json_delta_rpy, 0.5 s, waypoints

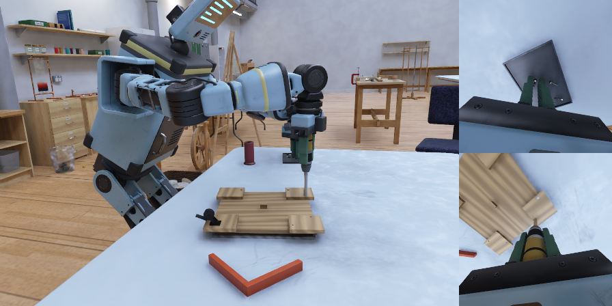R 617 -304 141, -2 1 -100, 27 96 0, 30. L 533 182 21, 1 1 -100, -88 48 0, 11. Base. Camera 694 -1209 385, -30 92 -24, 95 30 -4

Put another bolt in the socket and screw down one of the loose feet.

{"right": {"position": {"x": 0.2, "y": 0.1, "z": -6.9}, "rotation": {"roll": 0.2, "pitch": 0.1, "yaw": 0.0}, "grip": 0.00}, "left": {"position": {"x": 11.0, "y": 19.0, "z": 20.8}}, "base": {"forward": 0.0, "left": -0.1, "turn_left": 0.0}}
